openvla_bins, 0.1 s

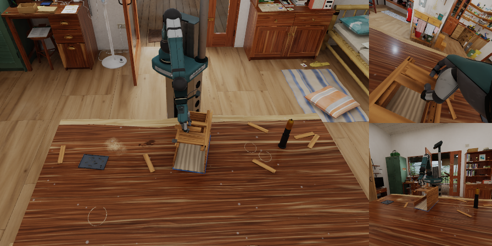R 23 33 1478, 29 74 60, -23 66 -71, 13, tips 17 26 107, 19 62 108, 6 45 63. Base. Camera 1282, 1 -73 -69

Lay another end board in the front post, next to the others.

132 127 128 128 128 127 0 128 128 128 128 128 128 128 128 128 116 128 123
